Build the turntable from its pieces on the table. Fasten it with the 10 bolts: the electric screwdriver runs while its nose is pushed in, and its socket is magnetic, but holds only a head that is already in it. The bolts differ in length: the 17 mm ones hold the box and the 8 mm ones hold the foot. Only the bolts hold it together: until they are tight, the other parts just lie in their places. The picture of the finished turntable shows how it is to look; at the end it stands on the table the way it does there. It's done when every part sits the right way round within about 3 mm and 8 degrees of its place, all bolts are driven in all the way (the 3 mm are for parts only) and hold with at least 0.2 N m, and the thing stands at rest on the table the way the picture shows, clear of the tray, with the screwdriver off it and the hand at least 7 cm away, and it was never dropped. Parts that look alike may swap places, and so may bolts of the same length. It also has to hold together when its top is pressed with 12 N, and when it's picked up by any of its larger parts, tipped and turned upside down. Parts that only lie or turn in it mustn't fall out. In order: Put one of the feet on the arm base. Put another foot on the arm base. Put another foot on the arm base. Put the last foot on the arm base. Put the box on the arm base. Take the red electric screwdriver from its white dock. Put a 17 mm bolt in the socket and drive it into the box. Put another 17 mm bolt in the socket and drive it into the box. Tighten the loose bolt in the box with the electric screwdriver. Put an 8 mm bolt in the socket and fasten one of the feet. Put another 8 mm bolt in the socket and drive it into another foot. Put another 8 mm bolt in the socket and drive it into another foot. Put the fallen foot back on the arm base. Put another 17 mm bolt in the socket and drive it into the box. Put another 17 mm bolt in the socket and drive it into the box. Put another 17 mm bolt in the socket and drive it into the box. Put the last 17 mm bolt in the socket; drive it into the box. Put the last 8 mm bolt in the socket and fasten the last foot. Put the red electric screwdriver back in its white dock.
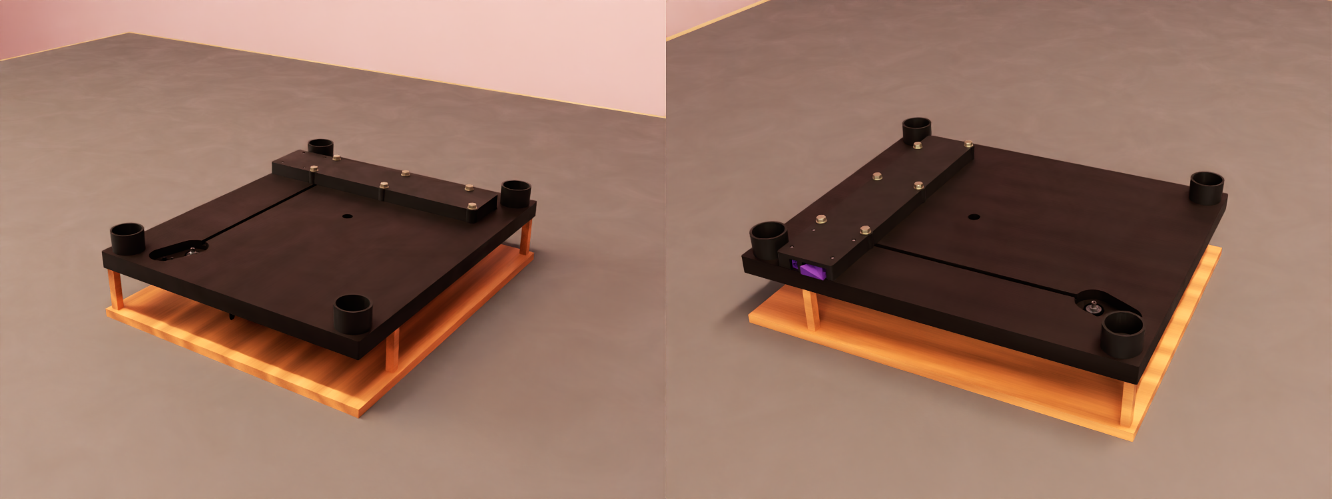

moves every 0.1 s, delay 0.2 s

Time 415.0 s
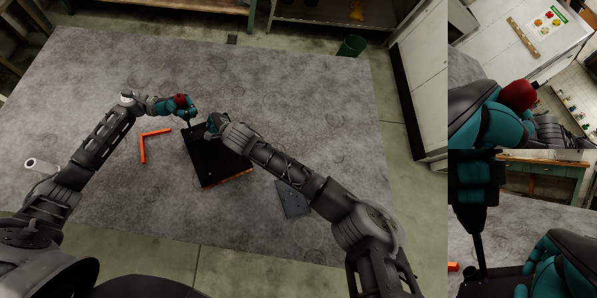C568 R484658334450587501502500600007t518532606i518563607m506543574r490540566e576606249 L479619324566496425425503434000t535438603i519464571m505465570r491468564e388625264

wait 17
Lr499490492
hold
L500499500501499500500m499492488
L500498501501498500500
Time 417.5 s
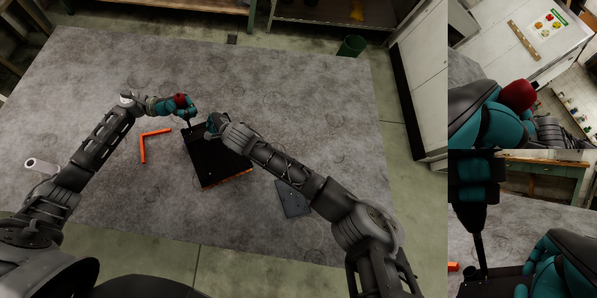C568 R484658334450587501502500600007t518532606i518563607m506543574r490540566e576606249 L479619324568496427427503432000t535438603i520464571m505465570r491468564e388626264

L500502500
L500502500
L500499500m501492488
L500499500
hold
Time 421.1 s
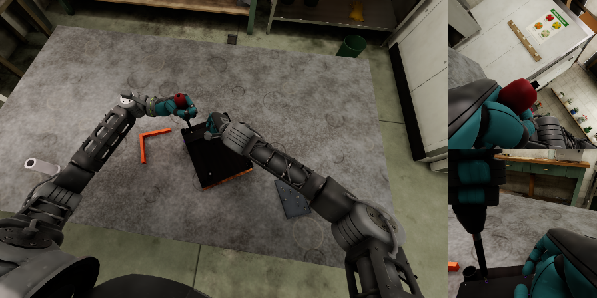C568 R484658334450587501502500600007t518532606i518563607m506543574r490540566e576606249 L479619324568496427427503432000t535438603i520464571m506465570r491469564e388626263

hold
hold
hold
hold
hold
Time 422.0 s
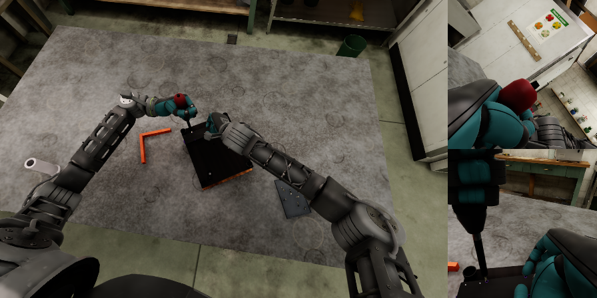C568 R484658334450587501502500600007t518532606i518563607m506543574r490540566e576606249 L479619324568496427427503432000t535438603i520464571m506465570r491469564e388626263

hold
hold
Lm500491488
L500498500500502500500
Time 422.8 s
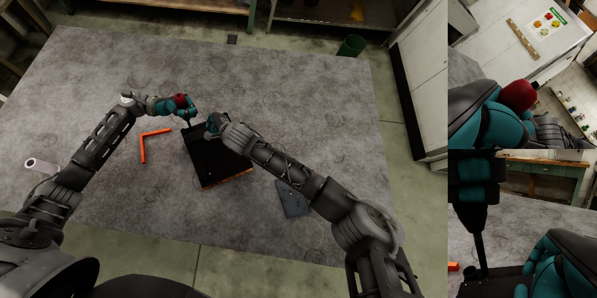C568 R484658334450587501502500600007t518532606i518563607m506543574r490540566e576606249 L479619324566496425425503434000t535438603i519464571m505465570r491469564e388626264

L500501500
L500501500
L500501500
L500501500
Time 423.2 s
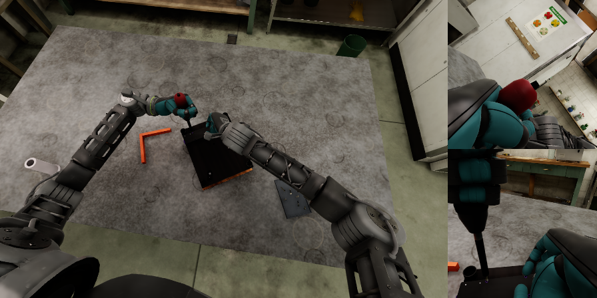C568 R484658334450587501502500600007t518532606i518563607m506543574r490540566e576606249 L479619324566496425425503434000t535438603i519464571m506465570r491469564e388626265

L500502500i502490486
L500502500
L500502500
L500501501
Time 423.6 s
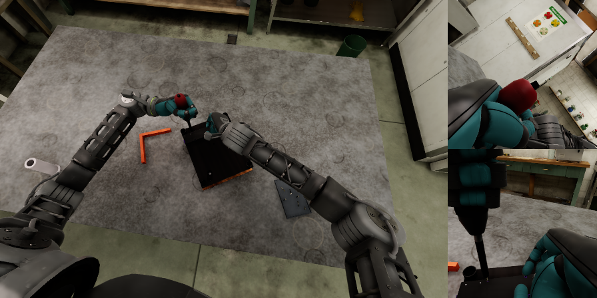C568 R484658334450587501502500600007t518532606i518563607m506543574r490540566e576606249 L479620324566496425425503434000t535438603i519464571m506465570r491469564e389626264

L499500502r499489492
L499500502
L500501501
L500501500
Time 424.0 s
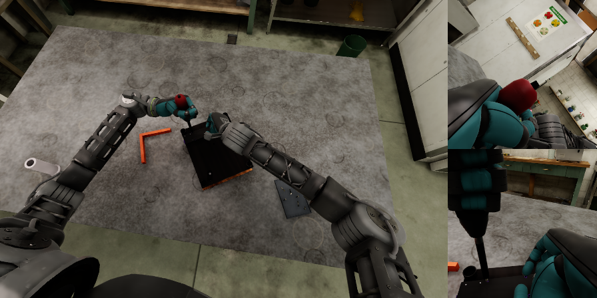C568 R484658334450587501502500600007t518532606i518563607m506543574r490540566e576606249 L479621325566495425425503434000t535438603i520464571m506465570r491468564e389626264

L500501500r499490491
L500501500
L500501500
L499501501
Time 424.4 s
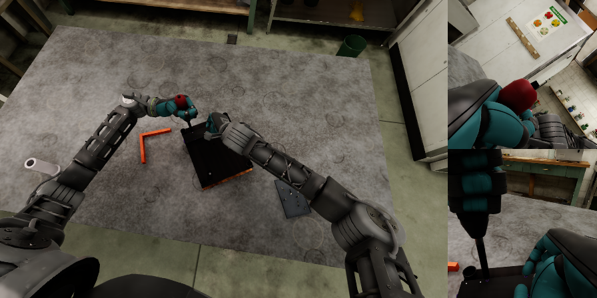C568 R484658334450587501502500600007t518532606i518563607m506543574r490540566e576606249 L478621325566496425425503434000t535438603i520464571m506465570r491468564e389626264

L499501501
L500501501
hold
L500499500
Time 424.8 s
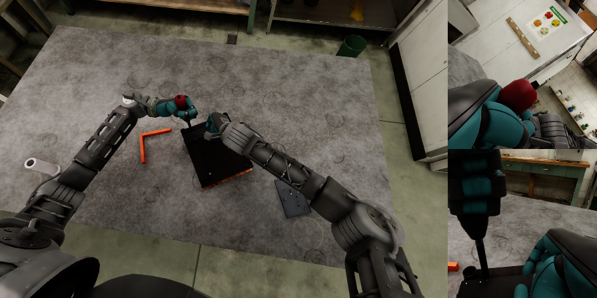C568 R484658334450587501502500600007t518532606i518563607m506543574r490540566e576606249 L478622325566496425425503434000t535438603i520464571m506465570r491468564e389626264

hold
hold
hold
hold
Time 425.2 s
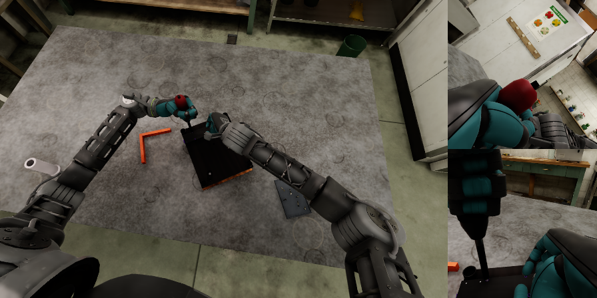C568 R484658334450587501502500600007t518532606i518563607m506543574r490540566e576606249 L478622325566496425425503434000t535438603i520464571m506465570r491468564e389626264

hold
Lm500492488
hold
hold
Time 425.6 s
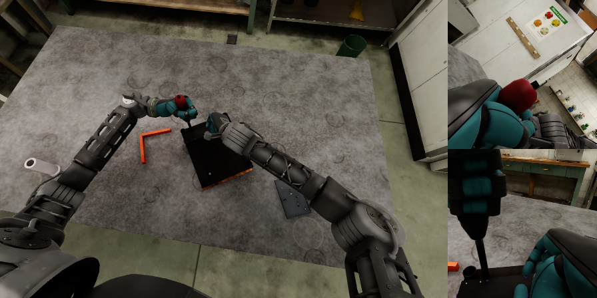C568 R484658334450587501502500600007t518532606i518563607m506543574r490540566e576606249 L478622325566496425425503434000t535438603i520464571m506465570r491468564e389626264

L500500501r500490490
L501500501
L502501501
L503501500
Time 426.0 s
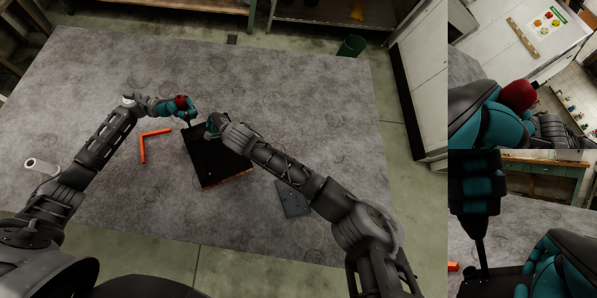C568 R484658334450587501502500600007t518532606i518563607m506543574r490540566e576606249 L478622325566495425425503434000t535438603i520464571m506465570r491468564e389626264

L502500499
L500500497
L498500497r499490491
L496500499
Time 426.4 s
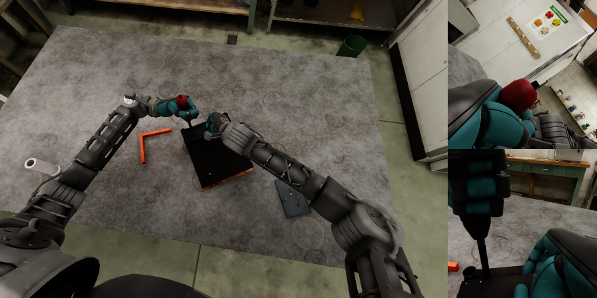C568 R484658334450587501502500600007t518532606i518563607m506543574r490540566e576606249 L479622325566496425425503434000t535438603i520464571m506465570r491469563e390626265

L497500502m499491488
L499499503
L501500503
L502500502
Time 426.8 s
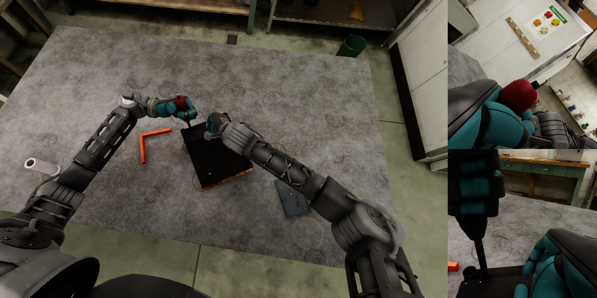C568 R484658334450587501502500600007t518532606i518563607m506543574r490540566e576606249 L478622324566496425425504434000t535438603i520464571m505465570r491468564e389626264

L503500500m500491488
L502499498
L500499497
L498500498
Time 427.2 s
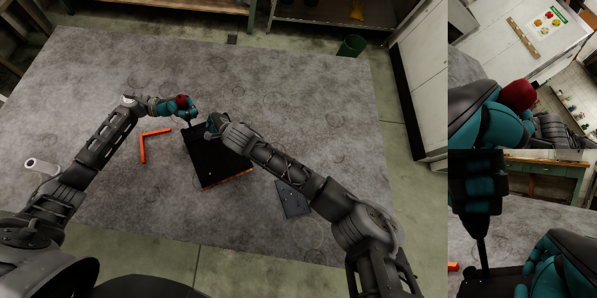C568 R484658334450587501502500600007t518532606i518563607m506543574r490540566e576606249 L479622325566496425425503434000t535438603i520464571m505465570r491469564e390626265

L498499500
L498499502
L499500502m501491488
L501500502
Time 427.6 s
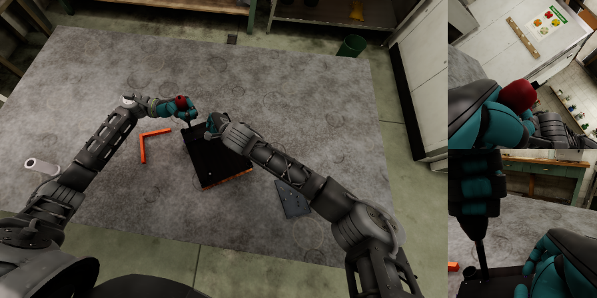C568 R484658334450587501502500600007t518532606i518563607m506543574r490540566e576606249 L478622324566496425425503434000t535438603i520464571m505465570r491468564e389626264

hold
L501500500
L500500499
hold
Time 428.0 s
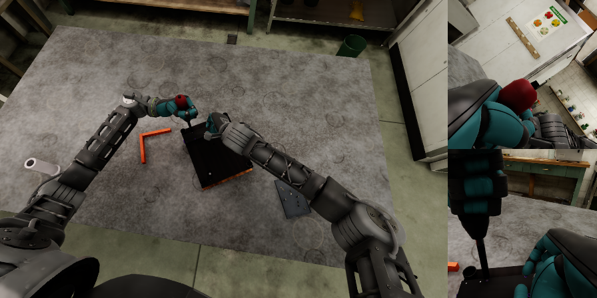C568 R484658334450587501502500600007t518532606i518563607m506543574r490540566e576606249 L479622325566496425425503434000t535438603i520464571m506465570r491469564e390626265

hold
Lr499490491
Lm500491488
Le530522488
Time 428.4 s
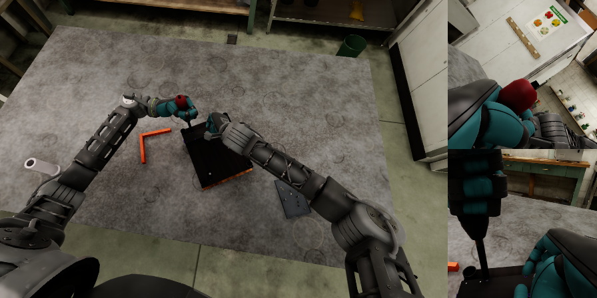C568 R484658334450587501502500600007t518532606i518563607m506543574r490540566e576606249 L479622325566496425425503434000t535438603i520464571m506465570r491468564e389626264

hold
hold
hold
hold
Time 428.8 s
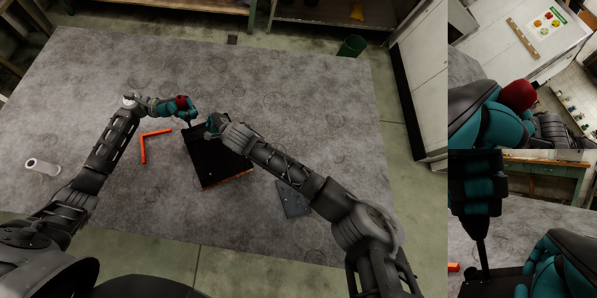C568 R485658334450587501502500600007t518532606i518563607m506543574r490540566e576606249 L479622325566495425425503434000t535438603i520464571m506465570r491469564e397632261

L500500500499500499500
L501501501
L500502501
L500504500499500499500
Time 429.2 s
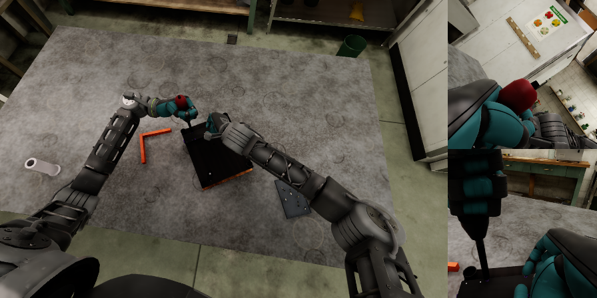C568 R485658334450587501502500600007t518532606i518563607m506543574r490540566e576606249 L479622325566495425425503434000t535438603i520464571m506465570r491468564e397632261

L500504499
L501504499
Lm499491488
L500503500
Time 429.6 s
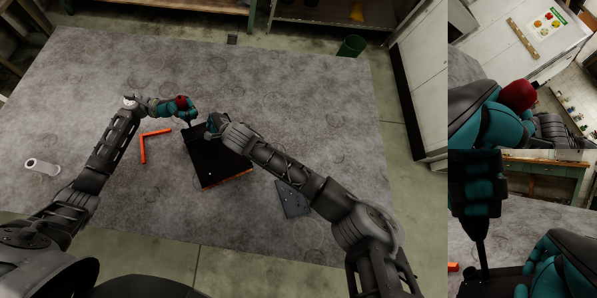C568 R484658335450587501502500600007t518532606i518563607m506543574r490540566e576606249 L479623325566495425425503434000t535438603i520464571m506465570r491469564e397632261

L500503500
hold
Lm500491488
hold
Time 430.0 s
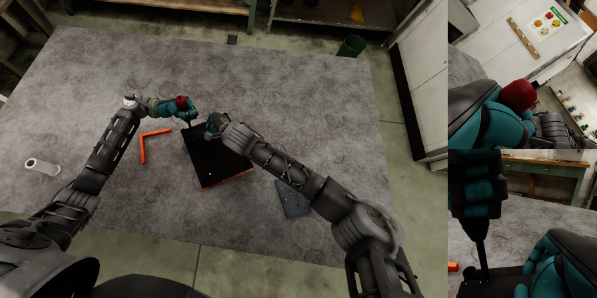C568 R484658334450587501502500600007t518532606i518563607m506543574r490540566e576606249 L479623325566495425425503434000t535438603i520464571m505465570r491469564e397632261

L500503500r499489492
hold
L501503500
hold
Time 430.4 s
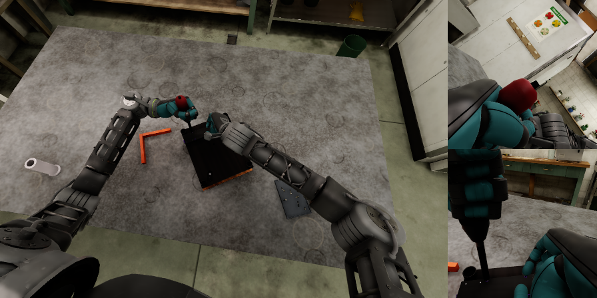C568 R484658334450587501502500600007t518532606i518563607m506543574r490540566e576606249 L479623325566495425425503434000t535438603i520464571m505465570r491468564e397632261

L501503500
L500503500
hold
hold
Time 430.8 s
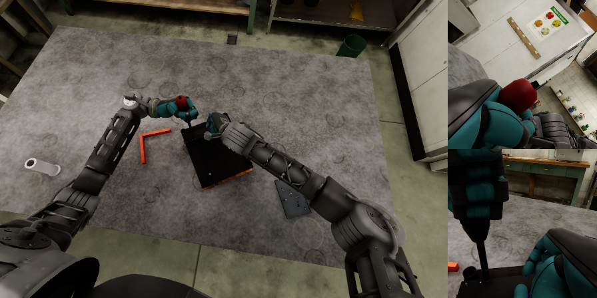C568 R484658334450587501502500600007t518532606i518563607m506543574r490540566e576606249 L479623325566495425425503434000t535438603i520464571m505465570r491468564e397632261

L500503499
Lr499490491
hold
hold
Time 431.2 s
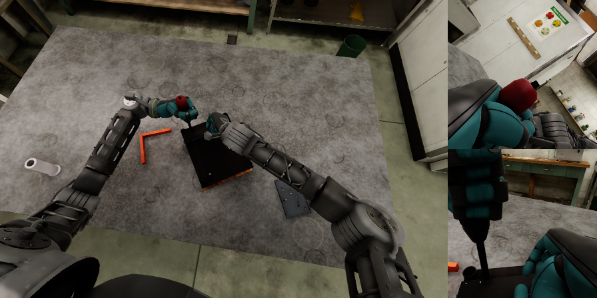C568 R484658335450587501502500600007t518532606i518563607m506543574r490540566e576606249 L479623325566495425425503434000t535438603i520464571m505465570r491468564e397632261

Lm501491488
L500503500i501490486
hold
hold
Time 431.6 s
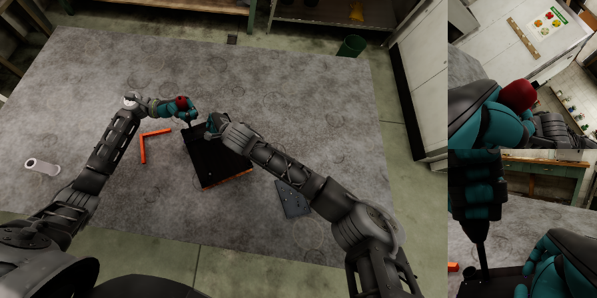C568 R484658334450587501502500600007t518532606i518563607m506543574r490540566e576606249 L479623325566495425425503434000t535438603i520464571m505465570r491468564e397632261

L500503500
Lm500491488
L500503500
hold
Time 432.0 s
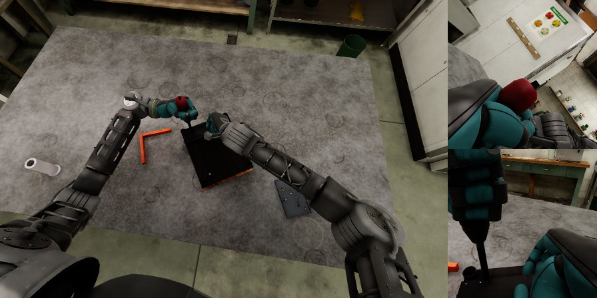C568 R484658334450587501502500600007t518532606i518563607m506543574r490540566e576606249 L478623325566495425425503434000t535438603i520464571m506465570r491468564e397632261

hold
L501503500
hold
L500503500m499491488
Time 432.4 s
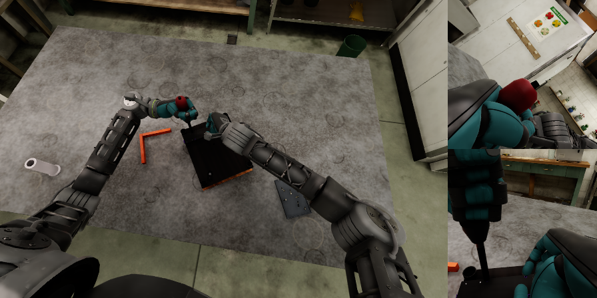C568 R484658334450587501502500600007t518532606i518563607m506543574r490540566e576606249 L478624325566495425425503434000t535438603i520464571m506465570r491468564e398632261

hold
hold
L500503500
hold
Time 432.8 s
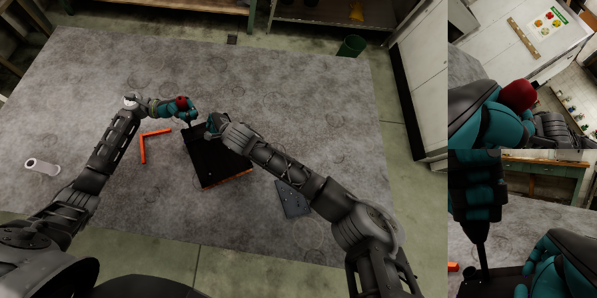C568 R484658334450587501502500600007t518532606i518563607m506543574r490540566e576606249 L478624325566495425425503434000t535438603i520464571m505465570r491468564e398632261

L500503499r498490490
Lm500491488
hold
Lr499490491
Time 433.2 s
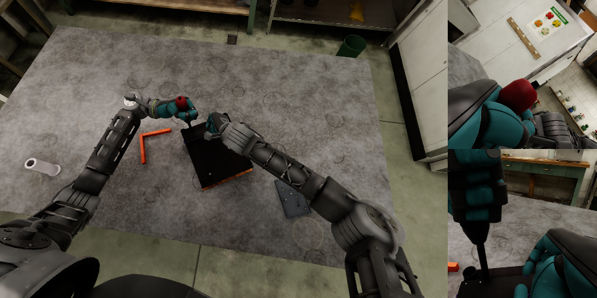C568 R484658334450587501502500600007t518532606i518563607m506543574r490540566e576606249 L478624325566495425425503434000t535438603i519464571m505465570r491468564e398632261

L501503500
hold
L500503500
hold
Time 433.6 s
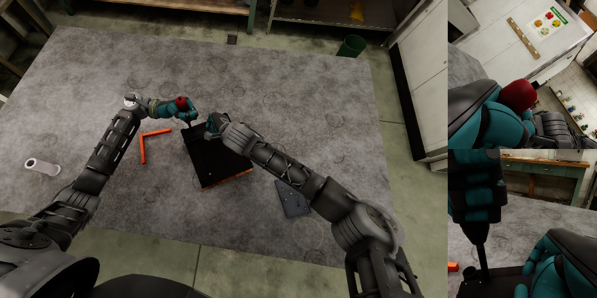C568 R484658334450587501502500600007t518532606i518563607m506543574r490540566e576606249 L479624325566495425425503434000t535438603i519464571m505465570r490469564e398632261

hold
L500503500m501491488
Li502490485r500490491
hold
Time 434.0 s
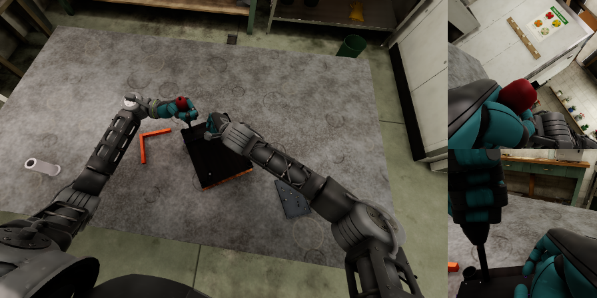C568 R484658334450587501502500600007t518532606i518563607m506543574r490540566e576606249 L478624325566495425425503434000t535438603i519464571m505465570r490469564e398632261

hold
hold
L501503499m500491488
hold
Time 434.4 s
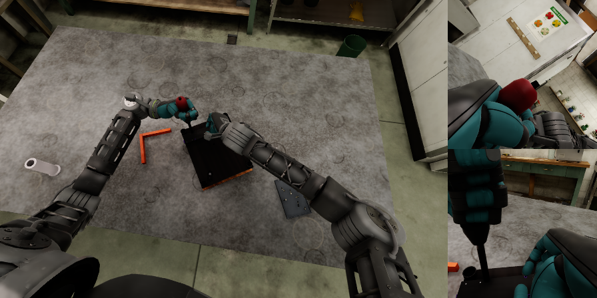C568 R484658334450587501502500600007t518532606i518563607m506543574r490540566e576606249 L478624325566495425425503434000t535438603i520464571m506465570r491468564e398633261

hold
L500503499r499490491
hold
L500504500
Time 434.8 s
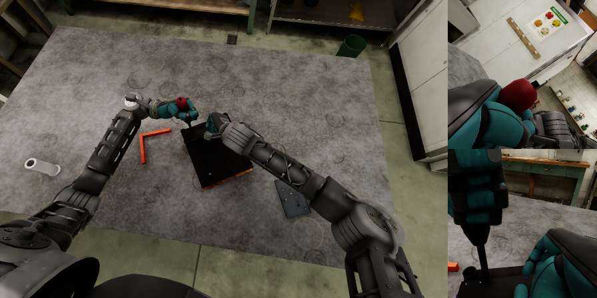C568 R484658334450587501502500600007t518532606i518563607m506543574r490540566e576606249 L479624325566495425425503434000t535438603i520464571m506465570r491468564e398633261

Lm499492488
hold
L500503499
hold
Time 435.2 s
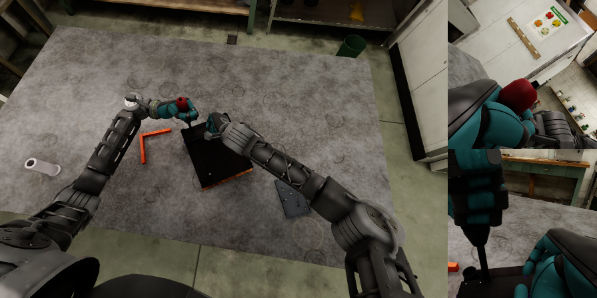C568 R484658334450587501502500600007t518532606i518563607m506543574r490540566e576606249 L479625325566495425425503434000t535438603i520464571m506465570r491468564e398633261

hold
hold
hold
hold
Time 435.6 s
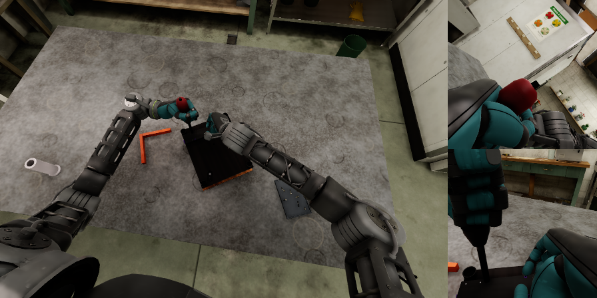C568 R484658335450587501502500600007t518532606i518563607m506543574r490540566e576606249 L479625325566495425425503434000t535438603i520464571m505465570r491468564e398633261

Li501490485
L500504500r498490491
hold
Lm500492488
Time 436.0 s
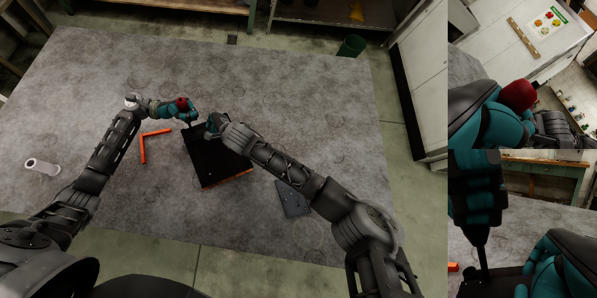C568 R484658335450587501502500600007t518532606i518563607m506543574r490540566e576606249 L479625325566495425425503434000t535438603i520464571m505465570r491468564e398633261

Lr499490491
hold
hold
hold
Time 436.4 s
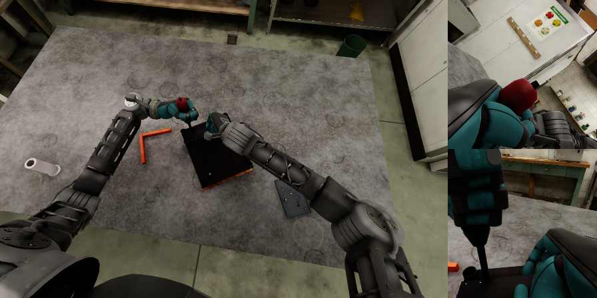C568 R484658335450587501502500600007t518532606i518563607m506543574r490540566e576606249 L479625325566495425425503434000t535438603i520464571m505465570r490468564e398633261

hold
hold
L500503500
L500500501499499499500
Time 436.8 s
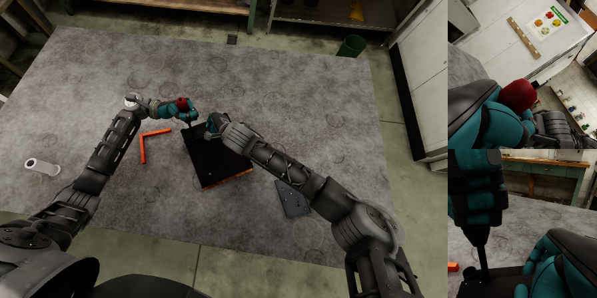C568 R484658335450587501502500600007t518532606i518563607m506543574r490540566e576606249 L479625325566495425425503434000t535438603i520464571m505465570r491468564e398633261

L501496501500497500500
L500493501500496500500m501492487
L500491501501497500500r500490491
L500490502
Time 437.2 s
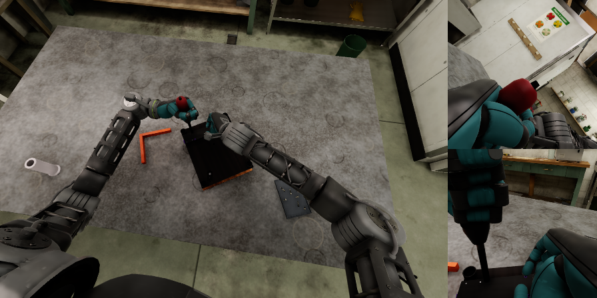C568 R484658334450587501502500600007t518532606i518563607m506543574r490540566e576606249 L479624325568496426426503432000t535438603i520464571m505465570r491468564e397632260

hold
hold
L500500499500500500500
Lm500491488
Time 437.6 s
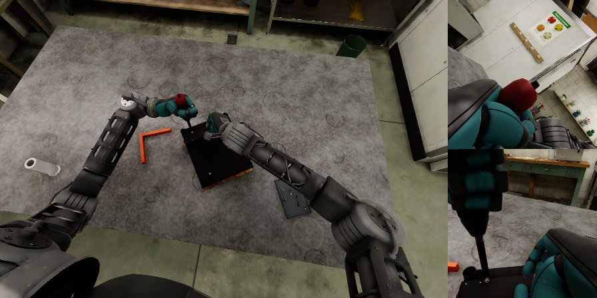C568 R484658335450587501502500600007t518532606i518563607m506543574r490540566e576606249 L479621326569496428428503430000t535438603i519464571m506466570r491468564e397632260

Li502490485
L500499501
hold
hold
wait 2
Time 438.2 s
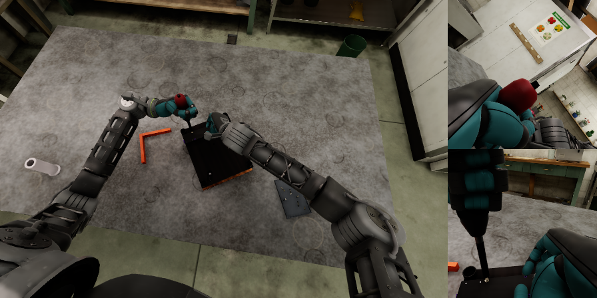C568 R484658334450587501502500600007t518532606i518563607m506543574r490540566e576606249 L479621326569496428428503430000t535438603i520464571m505465570r491468564e397633259

Lr499490491
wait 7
Lm499491488
hold
hold
hold
Lm500491488
hold
hold
hold
hold
hold
Lm501491488
hold
hold
Lr499490490
L500494500
L500487500
L500479500
L500473500m500491488
L500479500r499490491
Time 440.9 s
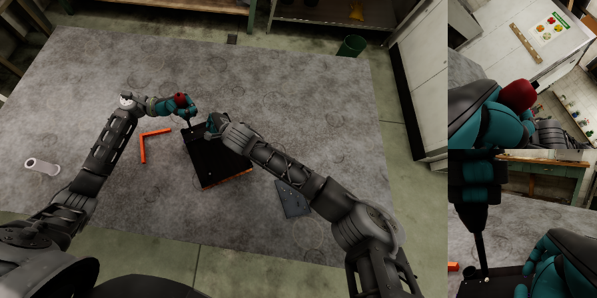C568 R484658334450587501502500600007t518532606i518563607m506543574r490540566e576606249 L479619325569496428428503430000t535438603i520464571m506465570r491469564e396632260

L500490500
L500498500
hold
hold
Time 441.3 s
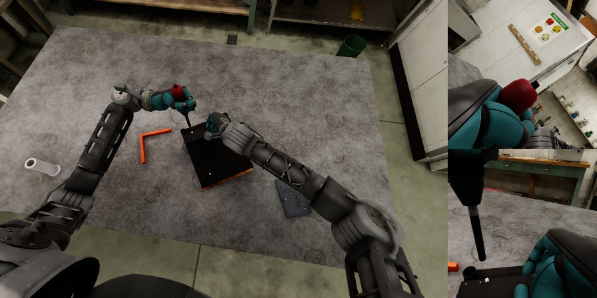C568 R484658334450587501502500600007t518532606i518563607m506543574r490540566e576606249 L479611325569496428428503430000t535438603i520464571m506465570r491469564e395631261

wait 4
R503499500 L502499500
R514497500500503500500 L510499501501502501500
R527494500500505500500 L521500503501505501500i501489486
R539494502500506500500 L532502506501509500500
